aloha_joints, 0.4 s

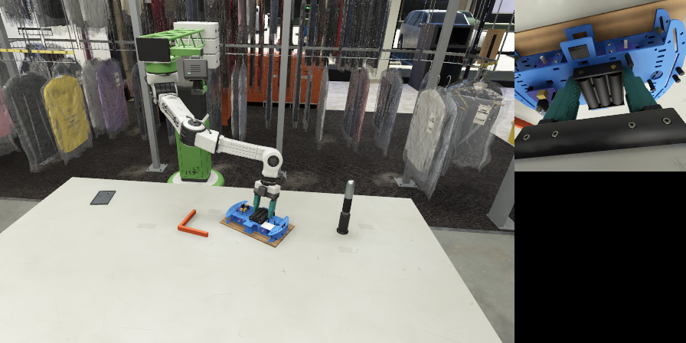R joints -30 77 -99 63 70 -85 126, 745 516 63, 23 -12 -97, 48 88 0, 61. Torso joints 392. Base. Camera 1821 567 810, -88 -6 -46, -8 100 2
[-0.524, 1.349, -1.722, 1.107, 1.214, -1.485, 2.198, 0.64, 0.392, 0.000, 0.000, 0.000]

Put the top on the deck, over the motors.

[-0.522, 1.345, -1.724, 1.116, 1.209, -1.486, 2.207, 0.48, 0.392, 0.000, 0.000, 0.000]
